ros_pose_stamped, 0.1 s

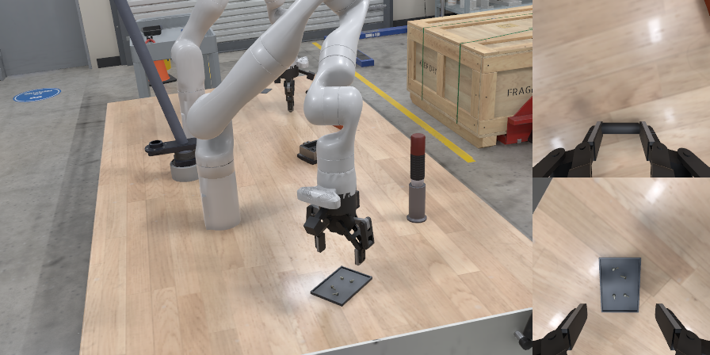R 259 -694 82, 0 0 -100, -62 78 0, 85. L 424 439 35, 0 0 -100, -27 -96 0, 49. Camera -45 -1741 753, 14 90 -41, 98 -20 -9
right_pose: {position: {x: 0.2587, y: -0.6943, z: 0.0820}, orientation: {x: -0.331, y: 0.944, z: -0.001, w: 0.000}}
right_gripper: {position: 0.0854}
left_pose: {position: {x: 0.4241, y: 0.4392, z: 0.0347}, orientation: {x: 0.991, y: -0.136, z: 0.001, w: 0.002}}
left_gripper: {position: 0.0493}

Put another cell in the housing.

left_pose: {position: {x: 0.4235, y: 0.4261, z: 0.0558}, orientation: {x: 0.995, y: -0.103, z: 0.003, w: -0.001}}
left_gripper: {position: 0.0434}
